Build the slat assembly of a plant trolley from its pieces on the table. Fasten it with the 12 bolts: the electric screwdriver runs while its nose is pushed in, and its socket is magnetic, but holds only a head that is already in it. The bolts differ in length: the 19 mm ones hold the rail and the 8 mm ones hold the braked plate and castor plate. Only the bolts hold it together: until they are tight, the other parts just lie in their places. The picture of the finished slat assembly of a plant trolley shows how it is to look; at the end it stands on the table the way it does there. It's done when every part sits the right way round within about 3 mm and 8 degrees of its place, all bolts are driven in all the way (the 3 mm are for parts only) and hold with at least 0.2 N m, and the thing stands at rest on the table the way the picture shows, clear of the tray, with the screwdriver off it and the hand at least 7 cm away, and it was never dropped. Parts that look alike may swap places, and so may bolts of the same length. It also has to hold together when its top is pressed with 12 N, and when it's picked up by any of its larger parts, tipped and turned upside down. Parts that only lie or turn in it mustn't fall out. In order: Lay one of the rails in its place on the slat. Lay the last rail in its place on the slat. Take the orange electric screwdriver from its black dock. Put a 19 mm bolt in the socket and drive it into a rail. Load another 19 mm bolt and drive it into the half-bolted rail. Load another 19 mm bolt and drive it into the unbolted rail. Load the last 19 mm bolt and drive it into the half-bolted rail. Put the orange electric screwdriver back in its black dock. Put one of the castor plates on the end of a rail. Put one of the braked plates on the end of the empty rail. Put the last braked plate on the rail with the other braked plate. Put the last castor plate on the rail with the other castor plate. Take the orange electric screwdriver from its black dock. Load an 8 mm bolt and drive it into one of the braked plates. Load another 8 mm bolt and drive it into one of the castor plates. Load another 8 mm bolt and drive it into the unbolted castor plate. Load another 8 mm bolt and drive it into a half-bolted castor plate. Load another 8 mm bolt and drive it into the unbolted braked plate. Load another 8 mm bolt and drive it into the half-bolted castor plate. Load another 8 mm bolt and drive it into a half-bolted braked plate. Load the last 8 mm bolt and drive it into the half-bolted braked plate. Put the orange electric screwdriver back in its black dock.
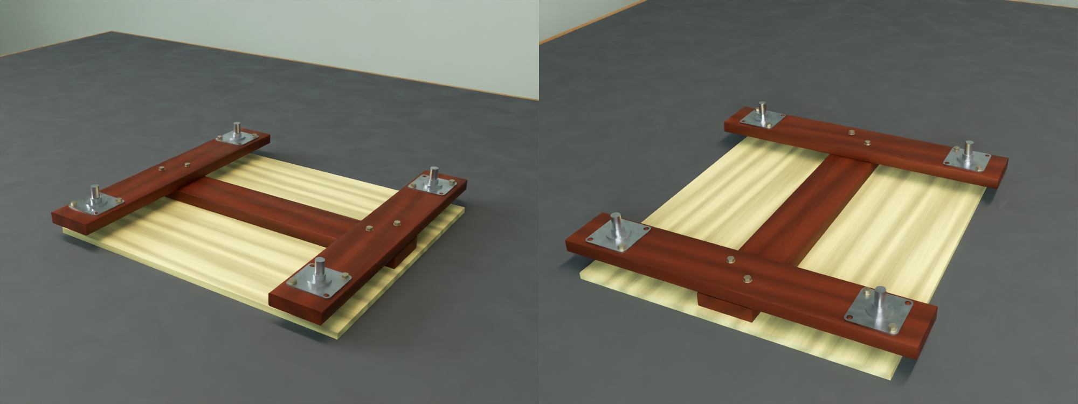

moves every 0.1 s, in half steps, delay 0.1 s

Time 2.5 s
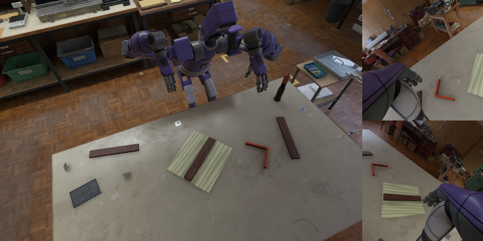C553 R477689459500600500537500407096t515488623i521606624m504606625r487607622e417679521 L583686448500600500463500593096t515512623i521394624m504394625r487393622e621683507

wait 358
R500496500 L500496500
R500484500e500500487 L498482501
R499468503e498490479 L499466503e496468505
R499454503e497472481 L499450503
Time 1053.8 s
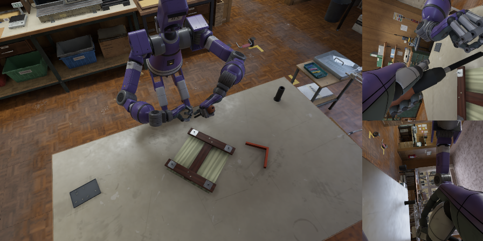C553 R504733433581558487538466586000t517538606i519556607m507544570r490540563e409727466 L525707404505576435595515526000t565404579i521469574m506473567r489473563e572695505

R469490493502518508500t500496500m500500502 L527482513493490490500
R477498492505526513500e455482510 L534488525490486485500
R482500491507530514500 L538494534488482481500
R483500493508532516500m499500502 L542498541484478479500
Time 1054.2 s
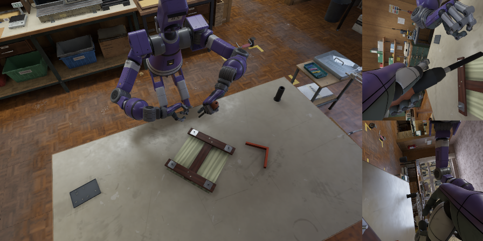C553 R498731432573564477553468579004t517533606i518561607m507544572r490540566e400724468 L532704408518570431594509533000t565404579i521469574m506473567r489473563e576693509

R483502493508532516500 L543500543483478477500
R485500492508534516500 L544500545483478477500
R485502492507534514500 L545500542486478478500
R485502492507532514500 L546500539486478478500
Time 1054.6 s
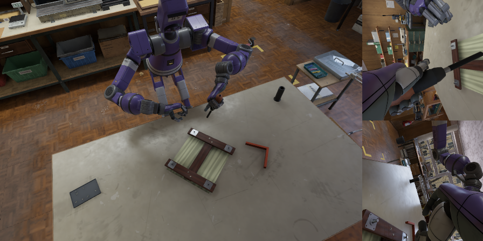C553 R495732430560572467571470564005t517533606i518561608m506544574r490540566e392720470 L540704415537558427589501546000t565404579i521469574m506474567r489473563e584694519

R485502492509532513500 L543502538486480478500
R485502490512534514500 L537500535486482482500e517506532
R485502490512534514500 L531498529488484486500
R485502490511532512500e489478497 L525498521492486489500
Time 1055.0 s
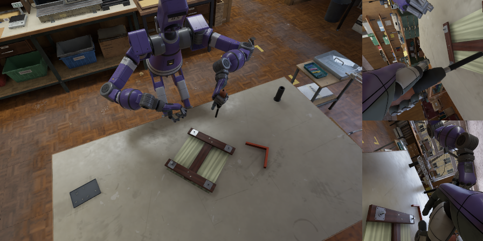C553 R490733427540582459589476539005t517533606i518561608m506544574r490540566e387715470 L551703424557541429580493560000t565404579i521469574m506474567r489474563e589696527

R484502490512532510500 L517500516494490489500
R483502489514534509500 L513500511496494493500
R485504490516534510500 L509500509498496496500
R485504488516534510500 L505498504499496498500
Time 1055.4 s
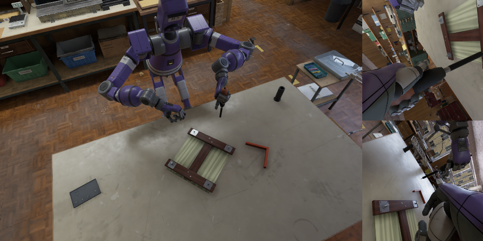C553 R486734425524588458597480514005t517533606i518561608m506544574r490540566e386712469 L555703428564534431576491565000t565404579i521469574m506474567r489474563e590697530

R485502488515534508500
R485502488516534505500
R485502488516534505500
R482502487516532505500
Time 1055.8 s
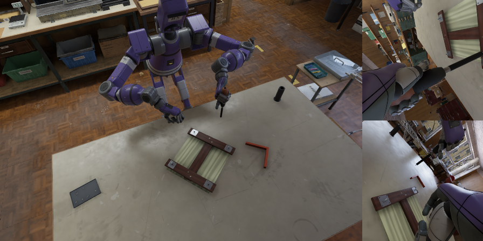C553 R482735422510593465598485487005t517533606i518561608m506544574r490540566e387711468 L555703428565533431574491566000t565404579i521469574m506474567r489474563e590697531

R482502487517532502500
R482504487517534502500
R483504489516532501500
R480504488515532499500
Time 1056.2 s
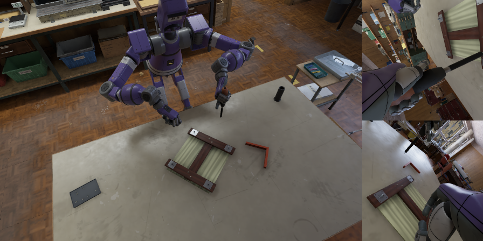C553 R478735420501597475593489464005t517533606i518561608m506544574r490540566e389711467 L555703428565533431575491566000t565404579i521469574m506474567r489474563e590697530

R479504486517534498500
R479506486518534500500
R482504487517530498500
R485504488514526497500
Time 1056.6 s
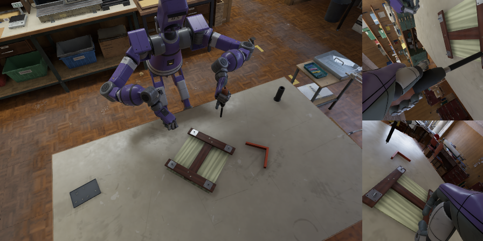C553 R474736418498599489579495439005t517533606i518561608m506544574r490540566e390711467 L555703428565533431575491566000t565404579i521469574m506474567r489474563e590697530

R485504490512524498500
R486504491509520500500
R485504490506516499500e496492500
R486504491504510498500
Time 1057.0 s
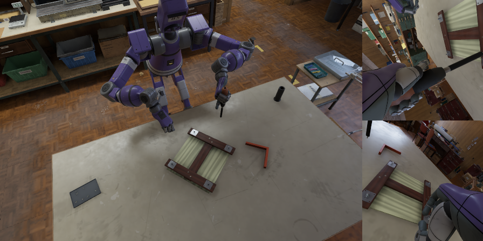C553 R471737416498600497569499428005t517533606i518561608m506544574r490540566e390711466 L555703428565533431575491566000t565404579i521469574m506474567r489474563e590697530

R490502494502506499500
R496502497
R499500498
R500500500500500500500
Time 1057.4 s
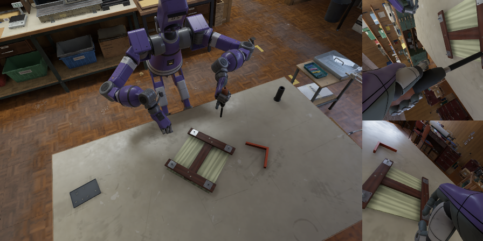C553 R469738415499600499565500424005t517533606i518561608m506544574r490540566e389710467 L555703428565533431575491566000t565404579i521469574m506474567r489474563e590697531

hold
hold
hold
hold
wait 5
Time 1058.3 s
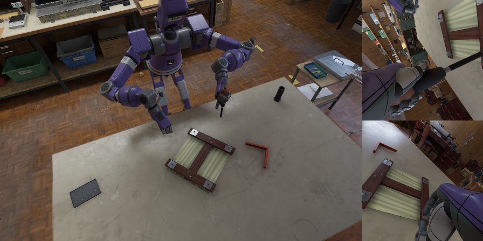C553 R469738415499600499565500424005t517533606i518561608m506544574r490540566e389710467 L555703428565533431575491566000t565404579i521469574m506474567r489474563e590697531

hold
hold
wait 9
L501500497
L504504491i500500495
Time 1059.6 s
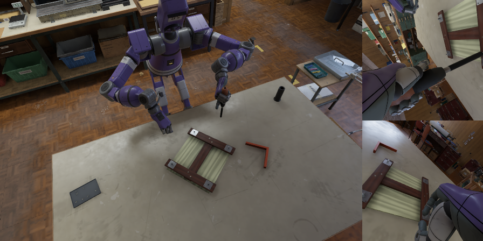C553 R469738415499600499565500424005t517533606i518561608m506544574r490540566e389710467 L555703428565533431575491566000t565404579i521469574m506474567r489474563e590697531

L508510480501498502500i500500496
L513518464501496502500r500497495
L519526447500494500500
L527534431500490500500m500498494
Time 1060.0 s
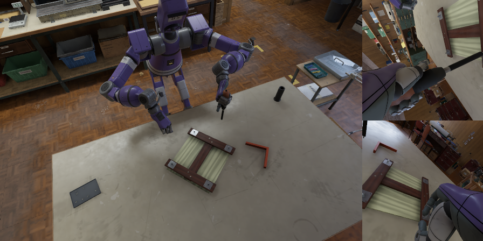C553 R469738415499600499565500424005t517533606i518561608m506544574r490540566e389710467 L557704425565533432574491567000t565404579i521469574m506474567r489474563e589698528

L533542421501490502500
L535544416500490500500e465512451
L534542419500490500500
L529540431500492500500
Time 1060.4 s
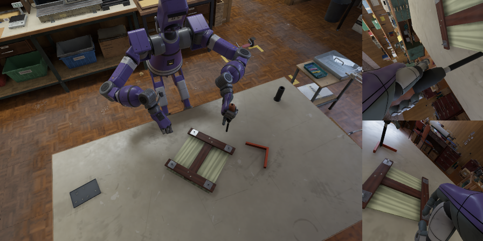C553 R469738415499600499565500424005t517533606i518561608m506544574r490540566e389710466 L563712410570534437569491572000t565404579i521469574m506474567r489474563e582702518

L524542447500494500500
L516544462500496500500
L508544477
L505542488500498500500
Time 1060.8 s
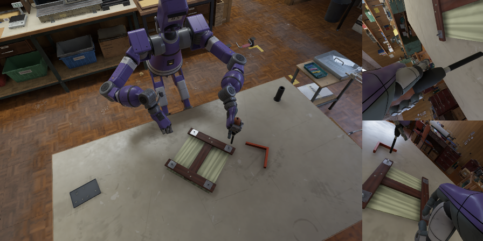C553 R469738415499600499565500424005t517533606i518561608m506544574r490540566e389710466 L570723395574533442564491576000t565404579i521469574m506474567r489474563e574705511

L503538494
L501526497
L501516502
L501506502
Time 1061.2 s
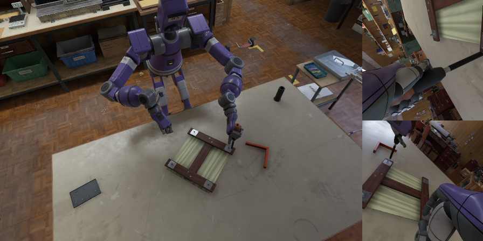C553 R469738415499600499565500424005t517533606i518561608m506544574r490540566e389710466 L570731393575533442563490577000t565404579i521469574m506474567r489474563e572709510

hold
hold
L498498501
hold
hold
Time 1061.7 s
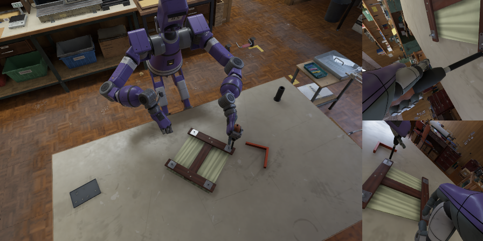C553 R469738415499600499565500424005t517533606i518561608m506544574r490540566e389710466 L570732393575533442564490577000t565404579i521469574m506474567r489474563e572710510

hold
hold
hold
hold
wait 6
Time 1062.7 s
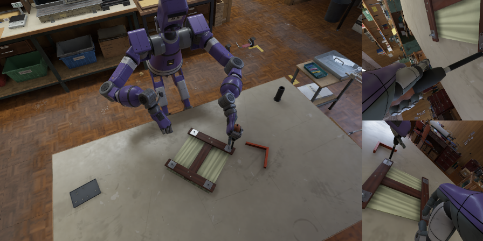C553 R469738415499600499565500424005t517533606i518561608m506544574r490540566e389710466 L570732393575533442564490577000t565404579i521469574m506474567r489474563e572710510

hold
hold
hold
hold
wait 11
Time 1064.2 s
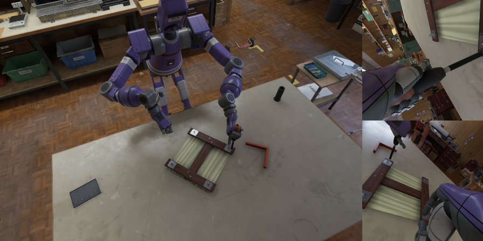C553 R469738415499600499565500424005t517533606i518561608m506544574r490540566e389710466 L570732393575533442564490577000t565404579i521469574m506474567r489474563e572710510

hold
hold
hold
hold
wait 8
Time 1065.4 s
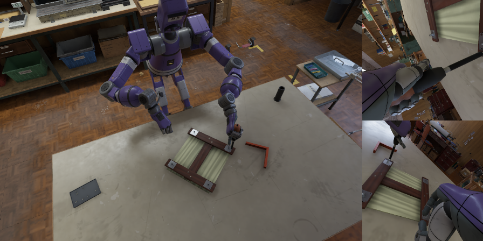C553 R469738415499600499565500424005t517533606i518561608m506544574r490540566e389710466 L570732393575533442564490577000t565404579i521469574m506474567r489474563e572710510

hold
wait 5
L495500496
L488502490
L485506490
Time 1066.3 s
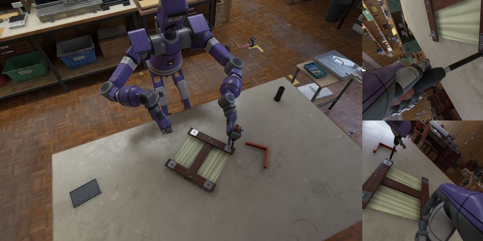C553 R469738415499600499565500424005t517533606i518561608m506544574r490540566e389710466 L570732393575533442564490577000t565404579i521469574m506474567r489474563e571710510

L488508490
L493506495
L495504498
L498502501
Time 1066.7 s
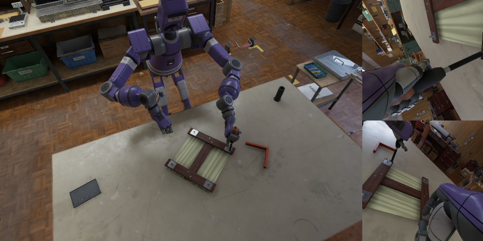C553 R469738415499600499565500424005t517533606i518561608m506544574r490540566e389710466 L568734391575533442564490577000t565404579i521469574m506474567r489474563e569711508

L501502502
hold
hold
hold
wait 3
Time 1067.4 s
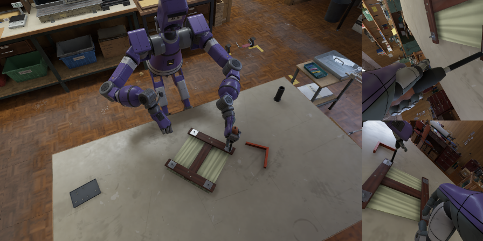C553 R469738415499600499565500424005t517533606i518561608m506544574r490540566e389710466 L568734391575533442564491577000t565404579i521469574m506474567r489474563e569711508

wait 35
L501502497
L502502495
L503502494
L504504495
L503502496
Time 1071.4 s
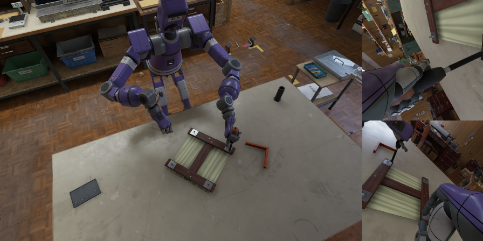C553 R469738415499600499565500424005t517533606i518561608m506544574r490540566e389710466 L568734390574534442564490576000t565404579i521469574m506474567r489474563e568711507

hold
L504502498
hold
hold
hold
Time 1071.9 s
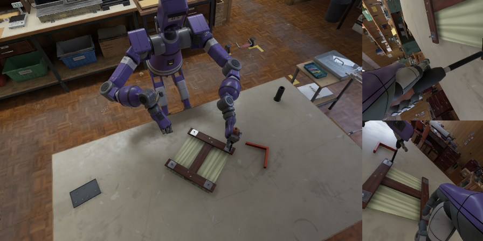C553 R469738415499600499565500424005t517533606i518561608m506544574r490540566e389710466 L568734390574534442564490576000t565404579i521469574m506474567r489474563e568710507

L500502500
L499504503
L499504503
hold
hold
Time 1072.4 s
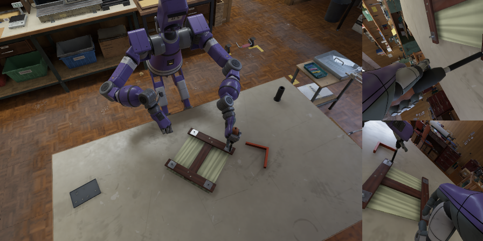C553 R469738415499600499565500424005t517533606i518561608m506544574r490540566e389710466 L568734390574534442564491576000t565404579i521469574m506474567r489474563e568711507

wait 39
L501504502
hold
L504502503
L504502503
L504502503500500500500
L504502503
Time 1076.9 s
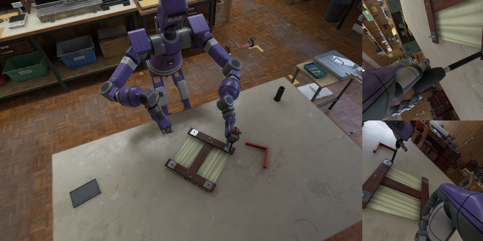C553 R469738415499600499565500424005t517533606i518561608m506544574r490540566e389710466 L568734391574534442564491576000t565404579i521469574m506474567r489474563e569711508

L504502503
hold
L501496502
hold
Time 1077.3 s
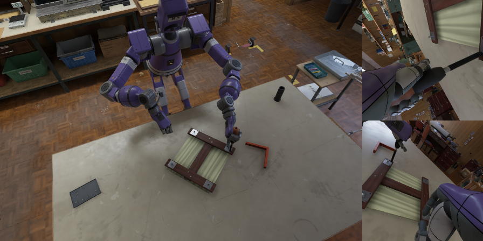C553 R469738415499600499565500424005t517533606i518561608m506544574r490540566e389710466 L569735391574534442564491577000t565404579i521469574m506474567r489474563e569711508

hold
L499498498
L495500496
hold
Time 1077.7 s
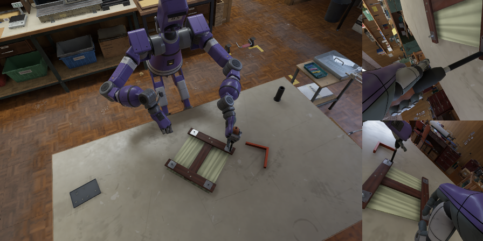C553 R469738415499600499565500424005t517533606i518561608m506544574r490540566e389710466 L569735391574534442564491577000t565404579i521469574m506474567r489474563e569711508

hold
hold
L500498500
hold
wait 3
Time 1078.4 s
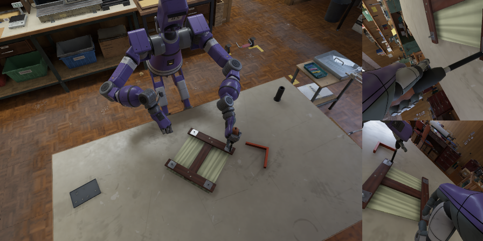C553 R469738415499600499565500424005t517533606i518561608m506544574r490540566e389710466 L568735391574533442564490576000t565404579i521469574m506474567r489474563e569711508

L500502500
L500506500
L500510500
L500510500
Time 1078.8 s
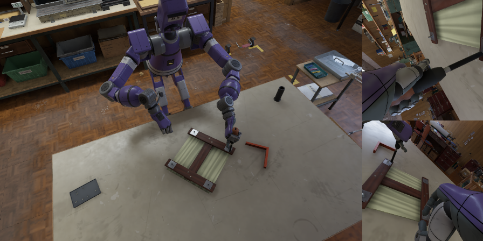C553 R469738415499600499565500424005t517533606i518561608m506544574r490540566e389710466 L568735391574534442564491576000t565404579i521469574m506474567r489474563e568711508

L500512500
hold
L500510500
hold
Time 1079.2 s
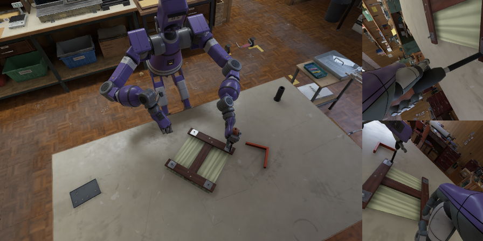C553 R469738415499600499565500424005t517533606i518561608m506544574r490540566e389710466 L568736391574534442564491576000t565404579i521469574m506474567r489474563e568712507

hold
hold
hold
L500510500
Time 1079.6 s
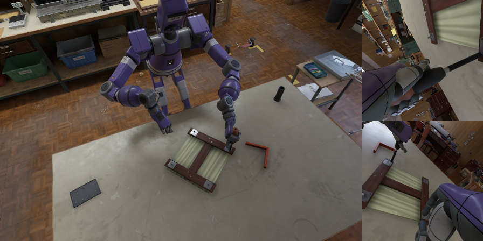C553 R469738415499600499565500424005t517533606i518561608m506544574r490540566e389710466 L568736391574534442564491576000t565404579i521469574m506474567r489474563e568712507

hold
hold
hold
L498510501
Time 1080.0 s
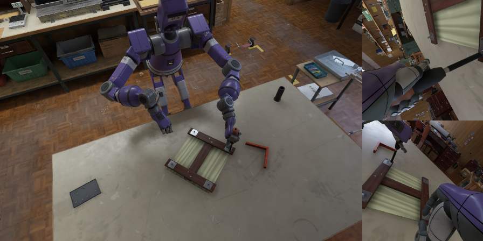C553 R469738415499600499565500424005t517533606i518561608m506544574r490540566e389710466 L568736391574534442564491576000t565404579i521469574m506474567r489474563e568712507

hold
L500510500
hold
hold
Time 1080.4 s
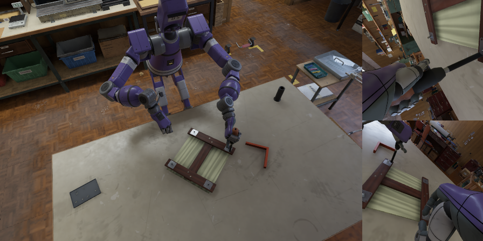C553 R469738415499600499565500424005t517533606i518561608m506544574r490540566e389710466 L568736391574534442564491576000t565404579i521470574m506474567r489474563e568712507

hold
hold
hold
L498510501
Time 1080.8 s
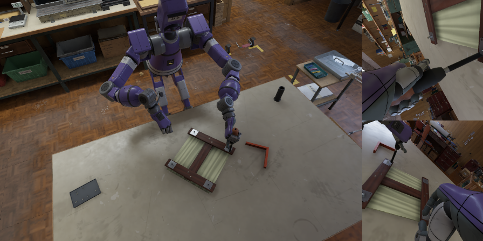C553 R469738415499600499565500424005t517533606i518561608m506544574r490540566e389710466 L568736391574534442564491576000t565404579i521470574m506474567r489474563e568712507

hold
L500510500
hold
L500512500
